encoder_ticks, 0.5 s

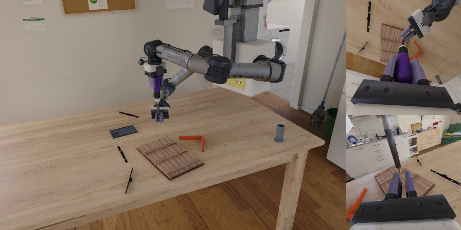R joints 30 45 -53 114 1 -6 49, 521 -98 135, 65 76 1, 76 -65 0, 13. L joints 101 1 -82 74 99 -100 -15, 524 -89 334, 1 -1 -100, -100 -2 0, 34. Torso joints 427. Base. Camera 1201 984 763, -52 -73 -43, -80 60 -4
2389,2555,1442,3348,2059,1975,2603,13,3200,2061,1113,2885,3172,906,1881,34,427,0,0,2048

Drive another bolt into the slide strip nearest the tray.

2346,2605,1476,3392,2062,1987,2608,13,3136,2163,1079,3004,3130,956,1886,1,427,0,0,2048
